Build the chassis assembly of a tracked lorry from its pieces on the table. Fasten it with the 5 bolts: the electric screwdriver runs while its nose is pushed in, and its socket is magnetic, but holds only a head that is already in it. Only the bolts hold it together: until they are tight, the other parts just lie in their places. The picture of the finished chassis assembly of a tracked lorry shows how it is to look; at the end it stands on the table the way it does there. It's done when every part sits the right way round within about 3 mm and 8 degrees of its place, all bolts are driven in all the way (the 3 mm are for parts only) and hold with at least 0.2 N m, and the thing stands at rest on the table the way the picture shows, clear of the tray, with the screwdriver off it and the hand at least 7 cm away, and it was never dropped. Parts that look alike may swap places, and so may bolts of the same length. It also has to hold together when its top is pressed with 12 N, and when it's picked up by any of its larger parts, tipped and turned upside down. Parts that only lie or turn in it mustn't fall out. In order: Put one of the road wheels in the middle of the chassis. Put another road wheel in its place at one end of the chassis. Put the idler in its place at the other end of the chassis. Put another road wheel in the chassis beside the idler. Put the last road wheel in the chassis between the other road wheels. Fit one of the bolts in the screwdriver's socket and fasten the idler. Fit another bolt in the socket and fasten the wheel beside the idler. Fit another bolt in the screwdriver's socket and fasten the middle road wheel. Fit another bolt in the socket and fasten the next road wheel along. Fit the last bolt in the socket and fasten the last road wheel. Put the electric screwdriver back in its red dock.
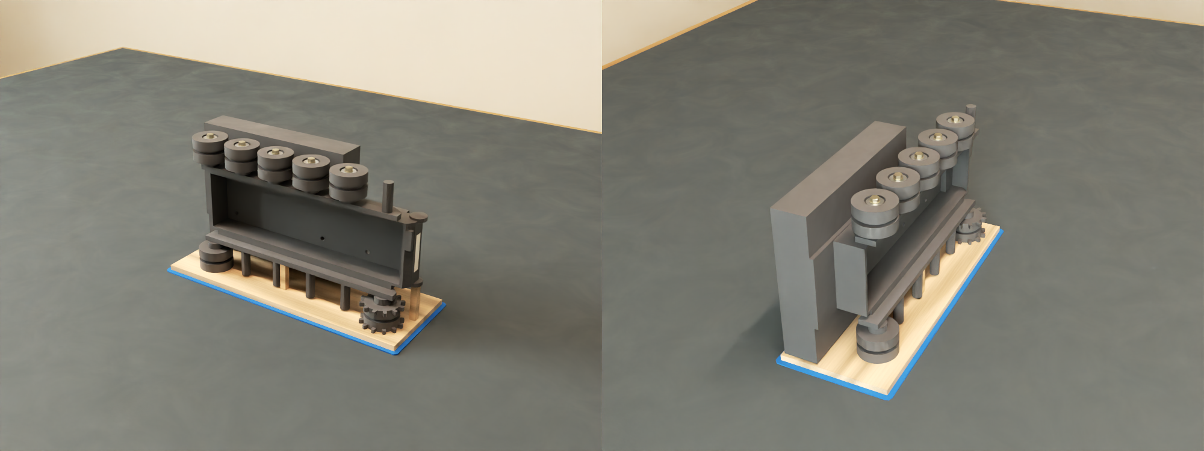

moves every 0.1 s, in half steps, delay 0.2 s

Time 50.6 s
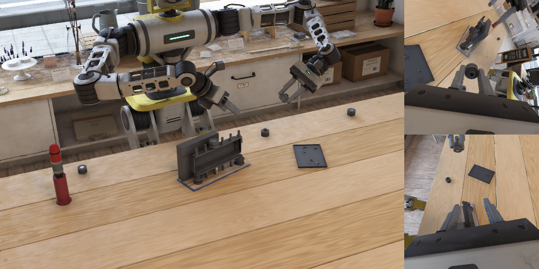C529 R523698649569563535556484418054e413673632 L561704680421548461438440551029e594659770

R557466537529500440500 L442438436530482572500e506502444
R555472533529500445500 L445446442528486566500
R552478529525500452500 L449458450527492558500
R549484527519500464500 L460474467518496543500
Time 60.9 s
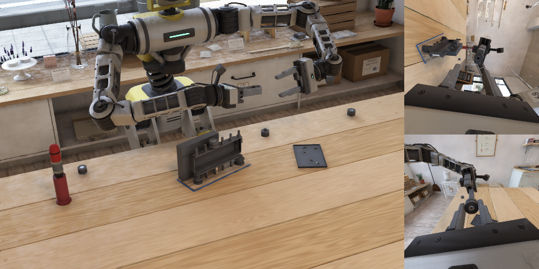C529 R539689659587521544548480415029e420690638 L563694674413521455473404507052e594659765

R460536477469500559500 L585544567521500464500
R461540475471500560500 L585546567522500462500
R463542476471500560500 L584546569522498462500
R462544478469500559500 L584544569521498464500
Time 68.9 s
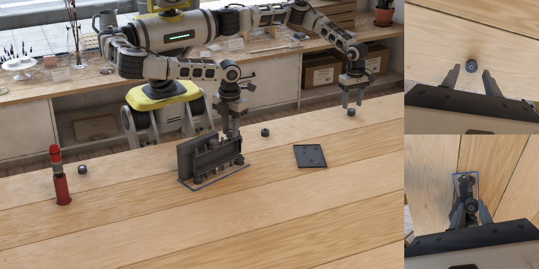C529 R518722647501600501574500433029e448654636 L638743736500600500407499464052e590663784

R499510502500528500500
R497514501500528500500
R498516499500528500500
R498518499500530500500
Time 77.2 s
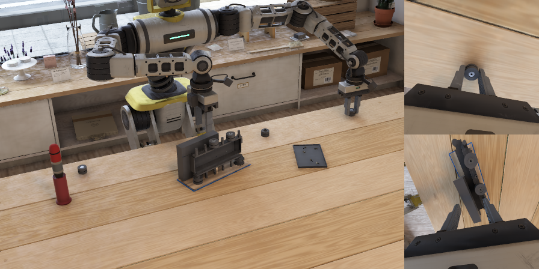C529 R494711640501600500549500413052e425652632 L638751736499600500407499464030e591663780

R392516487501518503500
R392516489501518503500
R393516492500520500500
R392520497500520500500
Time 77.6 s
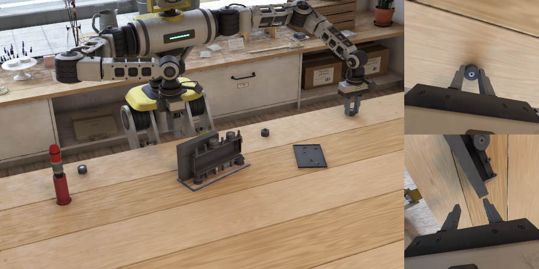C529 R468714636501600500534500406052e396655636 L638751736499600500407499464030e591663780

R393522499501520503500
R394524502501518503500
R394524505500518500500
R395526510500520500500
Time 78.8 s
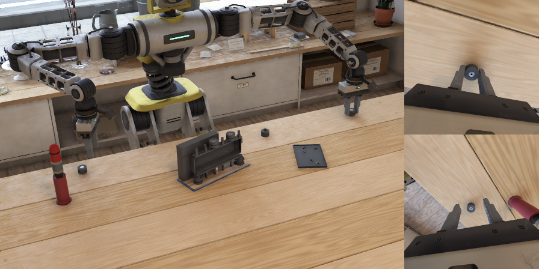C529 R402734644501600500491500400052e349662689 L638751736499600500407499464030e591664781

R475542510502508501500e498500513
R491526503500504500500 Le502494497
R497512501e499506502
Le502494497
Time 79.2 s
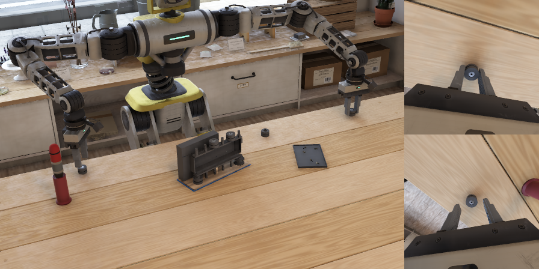C529 R395743646500600500484500401052e348661694 L638750736499600500407499464030e591664781

Re501506503
hold
hold
hold
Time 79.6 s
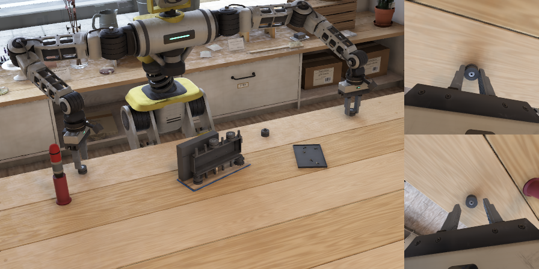C529 R395743646500600500484500401052e348662694 L638751736499600500407499464030e591664781

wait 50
R500504500 L498494499
R499510502 L498486499500502500500
R499520502 L492470487500504500500
R500528500 L480452472500508500500
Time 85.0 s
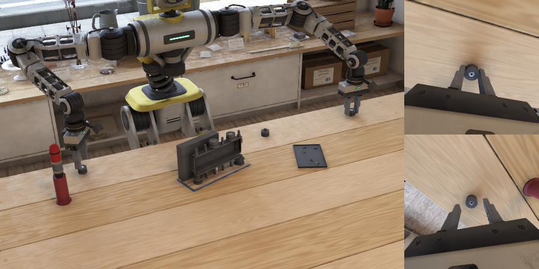C529 R395744646500600500484500401052e348662693 L638750736499600500407499464030e591664781

R498528499 L465446455500514500500
R497522501500500500460 L450448441500518500500
R500512500500500500460 L439454429502520501500
R500504500500500500460 L433458423500520500500
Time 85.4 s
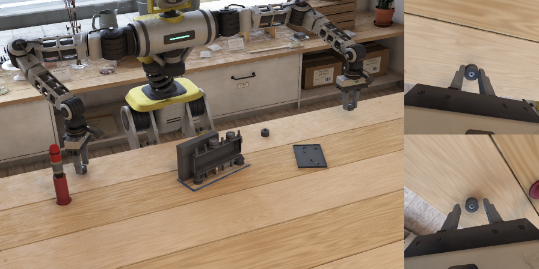C529 R395749646500600500484500401052e348662690 L632740729500600500404500471030e590663783

R502502501500500500490 L431464424500520500500
R500502500498500499490 L428468424500520500500
R500502500500500500490 L426470423501520503500e512484456
Re500502500 L425472425499520502500
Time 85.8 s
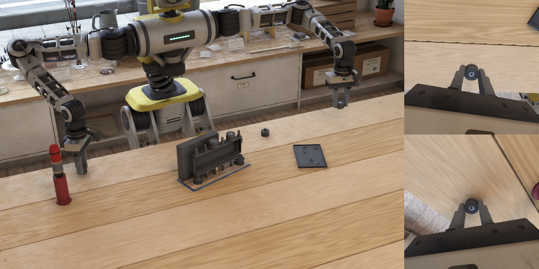C529 R395750646500600500484500401029e348662690 L620732715500600500401500484030e591662780

L424474426500520500500e511484447
L423476428500520500500
L421476427499520502500
L419480430499520502500
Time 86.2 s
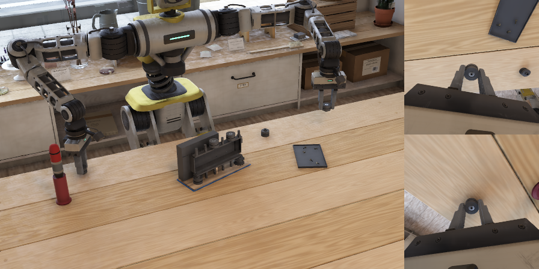C529 R395750646500600500484500401029e348662690 L602725697500600501400500501030e594658766

L419476430500522500500
L418476432500522500500
L417478434500520500500e492478421
Re499504504 L416480435500520500500
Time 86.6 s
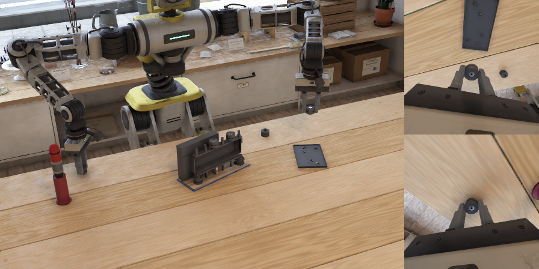C529 R395750646500600500484500401029e348662690 L584720682500600501401500517030e595655750

L414480434499520502500
L416482435499520502500
L415482437500520500500
L411482439500520500500e462484415
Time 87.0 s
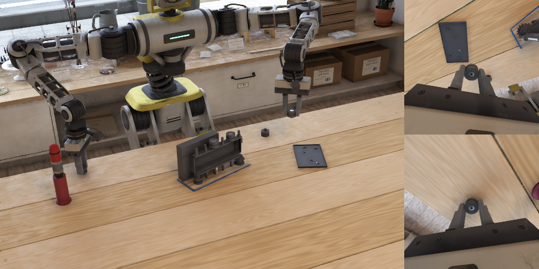C529 R395750646500600500484500401029e348662690 L566716668500600501405500532030e591652732

L409482438500520500500
L411484439499520502500
L410488441499520502500
L408486443499520502500
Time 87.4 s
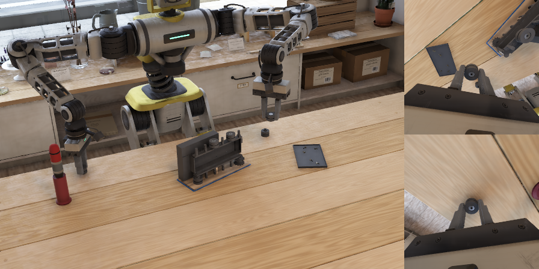C529 R395750646500600500484500401029e348662690 L549713656500600501410500544030e584650718

L407488444500520500500
L406488446498520499500
L405492448498520499500
L404494449499520502500
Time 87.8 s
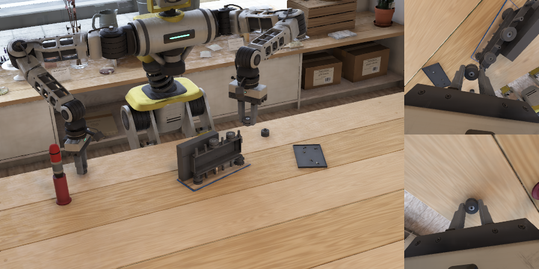C529 R395750646500600500484500401029e348662690 L527710643500600501419499558030e567649699

L403498451499520502500
L404504454498520499500
L409516460498520499500
L422528466499518502500
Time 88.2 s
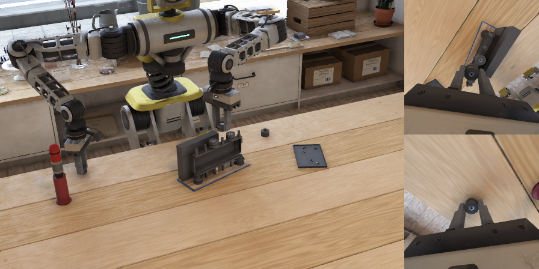C529 R395750646500600500484500401029e348662690 L506709632500600501428499570030e547651687

L449534476499512502500
L474532488498506499500
L492522495498504499500
L497510498
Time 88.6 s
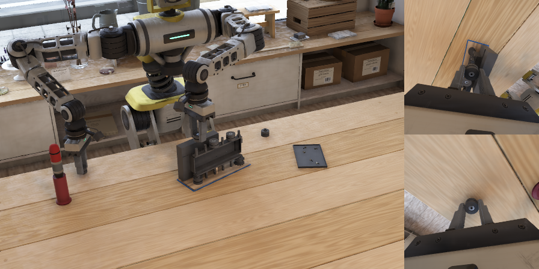C529 R395750646500600500484500401029e348662690 L491714626500600501437499577030e534655683

hold
hold
hold
hold
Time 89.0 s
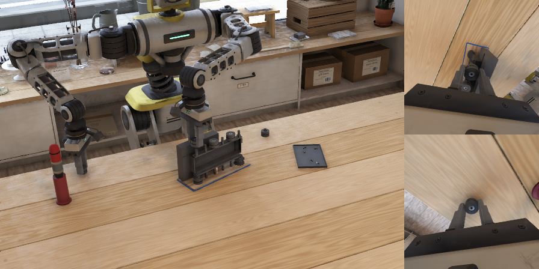C529 R395750646500600500484500401029e348662690 L491716626500600500438500578030e534656683

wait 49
L501506498
L499512497
L499514497
L500514500
L500516500500490500500
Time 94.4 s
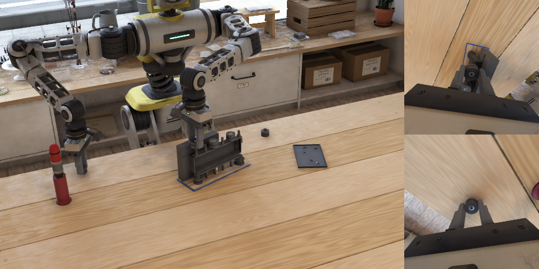C529 R395750646500600500484500401029e348662690 L491718625500600500438500578030e533657683

L500520500500480500500
L500522500500474500500
L498522499499474502500
L498520499500490500500
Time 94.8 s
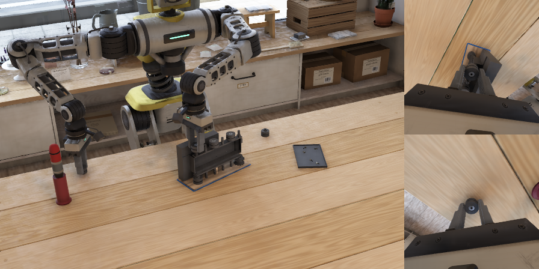C529 R395750646500600500484500401029e348662690 L491722625500600500429500570030e533659683

L499520497500512500500
L501524498500524500500
L500528500500528500500
R501502498 L502526501500530500500
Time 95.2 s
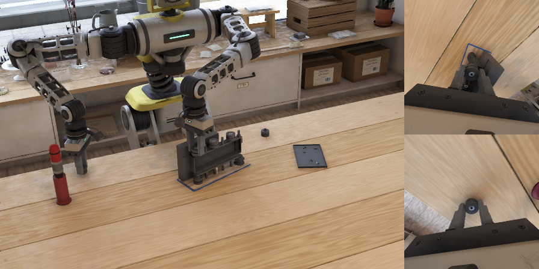C529 R395750646500600500484499401029e348662690 L491724625500600500430500572030e533660683

L499524502500530500500
L499522502503530499500
L497522501503530499500
L498522499502512501500
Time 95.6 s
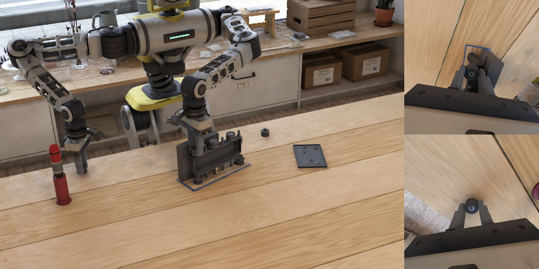C529 R395750647499600500484500401029e348662690 L491724625500600500447500585030e533660683

L499522497502490501500
L501520498500478500500
L503518499500474500500
L500516500500480500500
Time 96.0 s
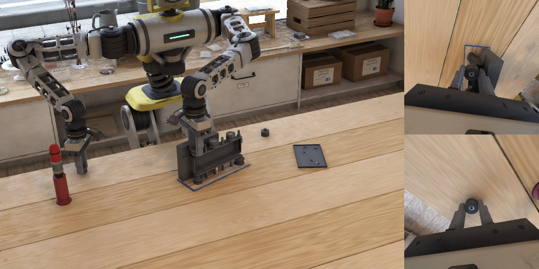C529 R395750647500600500484500401029e348662690 L491724625500600500445500583030e533660683

hold
hold
hold
hold
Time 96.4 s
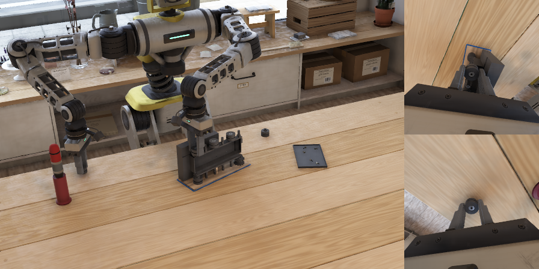C529 R395750646500600500484500401029e348662690 L491724625500600500437500578030e534660683

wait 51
R501498498 L500516500503500499514
R501490498 L500516500503500499509
R505476496500498500500 L497504501
R518454490500492500500 L499494502
R534440481500488500500 L500486500
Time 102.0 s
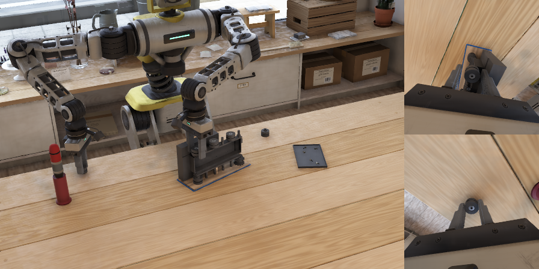C529 R395749646500600500484500401029e348662691 L491726625500600501437499578039e533661682

R553434470501484498500 L503474499
R567438463501480498500 L506462502
R581444460500478500500 L521452509
R588450460500478500500 L540450519500502500513
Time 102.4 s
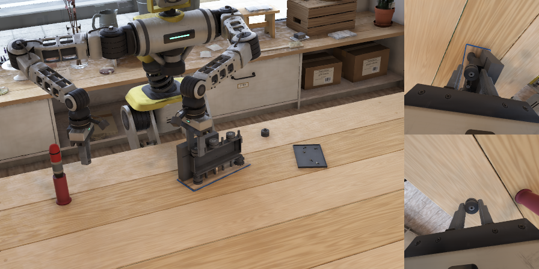C529 R402737642500600500492500400029e349662687 L491723625500600501438499578039e533660683

R593454463500478500500 L564458534500504500500
R596458467500478500500 L579474547500504500500
R598460471500478500500 L586492559500504500500
R598462474498478499500e571480417 L586504566
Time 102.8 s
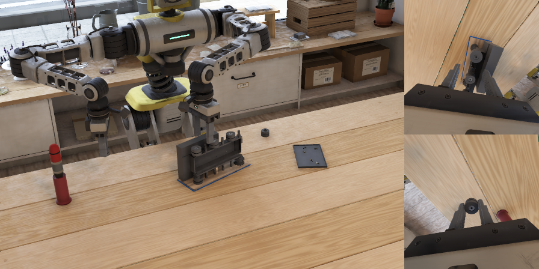C529 R423725633500600500511500401029e361661663 L501712631500600500439500579052e549652688

R600466479498478499500 L582514572502504501500e592504560
R602468486500478500500e584476430 L578520577
R603472489500478500500 L575522580503504499500
R605470490498480499500 L572520580501504498500
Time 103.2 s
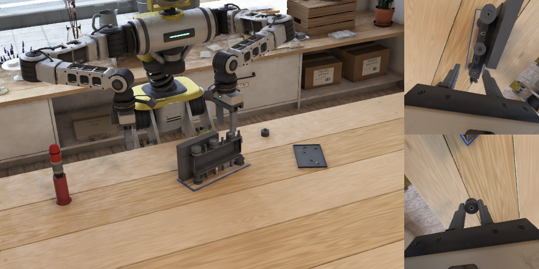C529 R444717628500600500527500404029e377658646 L519714645500600500441500581052e569652701

R605476497501480498500 L568530583503504499500
R604474501501478498500 L562532584502504501500
R604478506498478499500 L556532587500504500500
R605486511498478499500e600484479 L552534589501504498500
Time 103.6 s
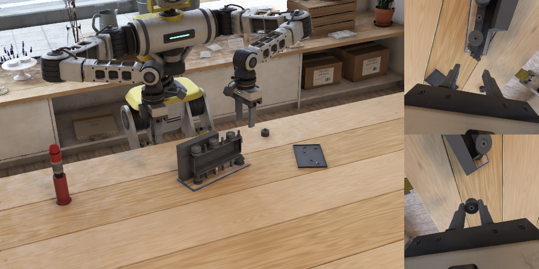C529 R467711626500600501542500409029e398654635 L534719662500600500443500582052e584654718

R603500515498478499500 L548536591
R593514518499480497500 L542542592502504501500
R570530517501484498500 L536546591
R546538511500488500500 L530552586501504498500
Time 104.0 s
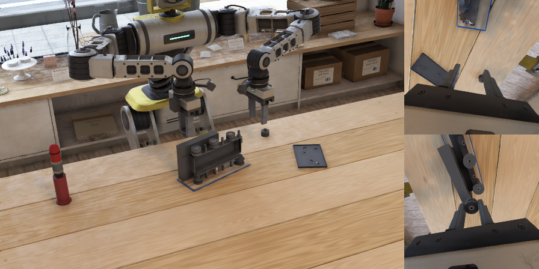C529 R489709629500600500556500417029e419652632 L545726682500600500445500584052e593659738

R521530504 L522558576501504498500e509518570
R506518502 L516560560
R500508500 L508552536
L503538517
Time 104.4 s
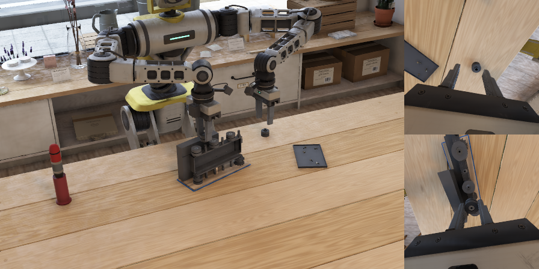C529 R498716631500600500562500422029e426655631 L551738699500600500448500585052e595663754

L502520504500502500500
L502506501
hold
hold
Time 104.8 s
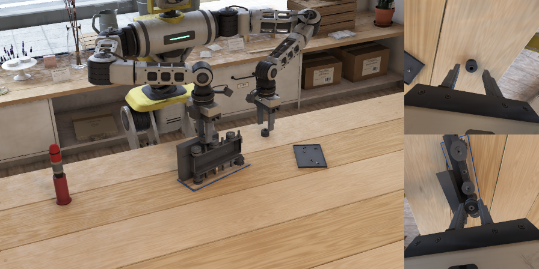C529 R498716631501600500562500422029e425656631 L552745703500600500449500586052e595665755

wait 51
R500504500
R498508499
R499512497
R501512498
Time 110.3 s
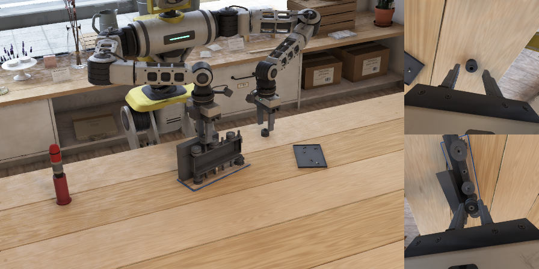C529 R498717631501600500562500422029e425656631 L552745703500600501449500586052e595665755

R500514500500492500500
R499516502500480500500
R499518502500474500500
R498518499500474500500
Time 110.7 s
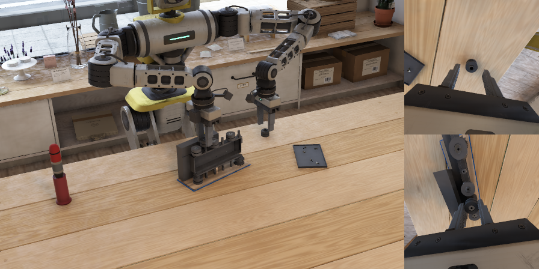C529 R498720631501600500567500426029e425658631 L552745703500600501449500586052e595665755

R498518499502488501500
R498516499502510501500
R500510500499524502500
R500508500499528502500
